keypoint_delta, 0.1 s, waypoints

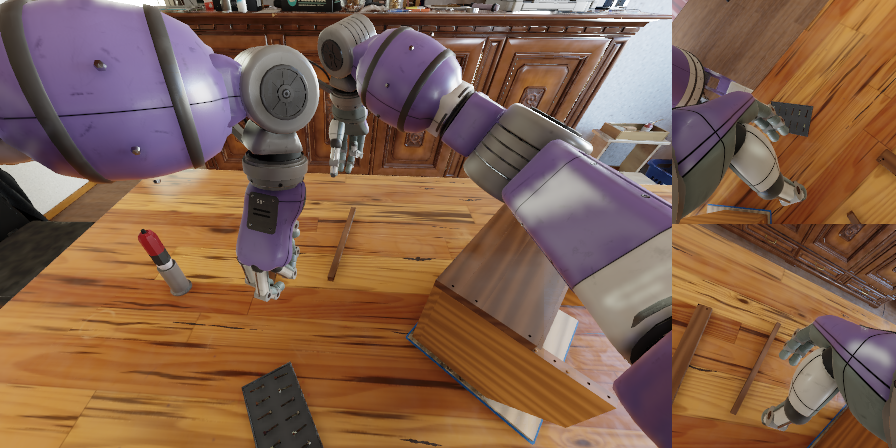R 8 292 497, -13 91 -39, 29 41 86, 66, tips 15 6 124, 24 87 125, 6 87 125, -10 40 66. L -76 293 252, 14 91 38, 30 -41 86, 66, tips 15 -6 125, 24 -88 125, 6 -87 125, -10 -40 66. Base. Head -23 42. Camera 557, 0 67 74, 100 0 0

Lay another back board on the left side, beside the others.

R500500499498500496501503504t500500500i500501500m500499500r500500500 L499500499499501498503499505t500500500i500500500m500500500r500500500 B505527622 E504500
